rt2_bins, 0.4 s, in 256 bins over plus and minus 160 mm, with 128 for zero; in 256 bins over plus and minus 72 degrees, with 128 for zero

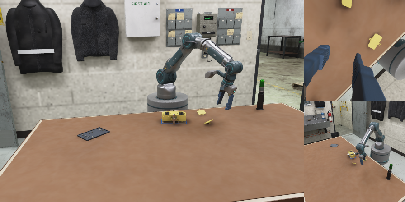R 352 456 95, -23 -29 -93, -48 -80 37, 57. Base. Camera 1881 606 550, -89 -35 -28, -36 93 -2

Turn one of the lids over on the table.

0 173 124 125 136 110 72 59 128 128 128
